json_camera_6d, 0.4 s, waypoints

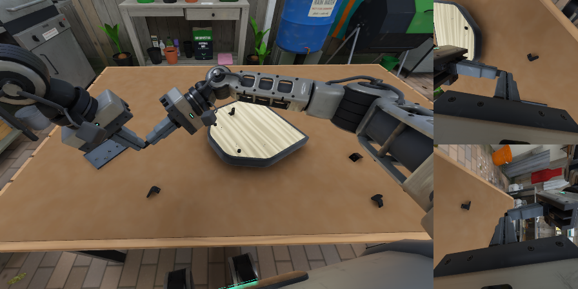R -154 -16 405, -78 63 2, -36 -42 -83, 1. L -185 -2 390, 36 42 84, -78 63 2, 2. Base. Head -11 50. Camera 486, 0 -64 -77
{"right": {"position": [-0.154, -0.016, 0.405], "rotation": [0.515, 0.654, -0.553, -0.360, -0.421, -0.833], "gripper": 0.001}, "left": {"position": [-0.185, -0.002, 0.390], "rotation": [0.518, 0.655, -0.550, -0.776, 0.630, 0.019], "gripper": 0.002}, "base": [0.000, 0.000, 0.000], "head": [-0.196, 0.873]}

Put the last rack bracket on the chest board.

{"right": {"position": [-0.153, -0.016, 0.405], "rotation": [0.516, 0.655, -0.552, -0.359, -0.420, -0.833], "gripper": 0.000}, "left": {"position": [-0.185, -0.002, 0.390], "rotation": [0.518, 0.655, -0.550, -0.776, 0.630, 0.019], "gripper": 0.016}, "base": [0.000, 0.000, 0.000], "head": [-0.199, 0.871]}
